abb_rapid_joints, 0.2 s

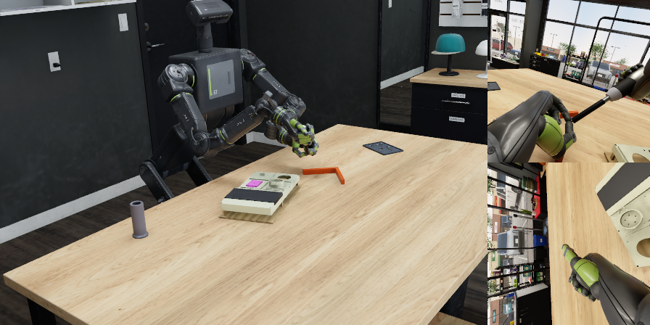R joints 42 14 -18 89 3 -60 150, 716 -194 219, 89 45 6, 36 -63 -69, 0, tips 66 95 80, 22 39 76, 5 34 72, -11 33 71, -29 43 75. L joints 53 6 -80 82 -23 -67 140, 606 -101 76, 64 -57 -52, -76 -58 -30, 0, tips 18 -38 106, 19 -52 107, 7 -44 67, -10 -41 60, -21 -40 54. Torso joints 339. Base. Camera 1712 -1724 731, -62 71 -32, 76 64 -6
T_ROB_R: MoveAbsJ [42.1,13.8,-18.3,89.1,3.2,-60.2,150.5], vmax, fine, tool0;
T_ROB_R: g_MoveTo 0.0;
T_ROB_R: Set_thumb [65.8,95.1,79.7];
T_ROB_R: Set_index [22.0,38.7,75.5];
T_ROB_R: Set_middle [4.6,34.2,72.1];
T_ROB_R: Set_ring [-10.8,33.4,71.0];
T_ROB_R: Set_little [-28.5,43.0,74.9];
T_ROB_L: MoveAbsJ [53.0,6.2,-79.9,82.4,-23.0,-67.2,140.3], vmax, fine, tool0;
T_ROB_L: g_MoveTo 0.0;
T_ROB_L: Set_thumb [18.2,-38.3,105.6];
T_ROB_L: Set_index [19.2,-51.5,107.2];
T_ROB_L: Set_middle [6.7,-43.7,66.9];
T_ROB_L: Set_ring [-9.7,-41.4,60.0];
T_ROB_L: Set_little [-21.1,-40.3,54.5];
Set_torso [338.6];
Set_base [0.0,0.0,0.0];

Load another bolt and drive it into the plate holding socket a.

T_ROB_R: MoveAbsJ [42.3,13.8,-18.3,89.1,3.4,-60.7,150.4], vmax, fine, tool0;
T_ROB_R: Set_thumb [64.0,95.6,79.5];
T_ROB_R: Set_index [22.4,40.7,71.3];
T_ROB_R: Set_middle [5.6,36.2,66.1];
T_ROB_R: Set_ring [-10.8,34.7,67.4];
T_ROB_R: Set_little [-28.6,42.8,73.5];
T_ROB_L: MoveAbsJ [52.9,6.3,-79.9,82.8,-23.0,-67.5,140.2], vmax, fine, tool0;
T_ROB_L: Set_thumb [18.1,-39.8,104.7];
T_ROB_L: Set_index [20.2,-49.7,106.0];
T_ROB_L: Set_middle [6.7,-43.7,66.8];
T_ROB_L: Set_ring [-9.8,-41.0,60.4];
T_ROB_L: Set_little [-20.9,-40.3,54.5];
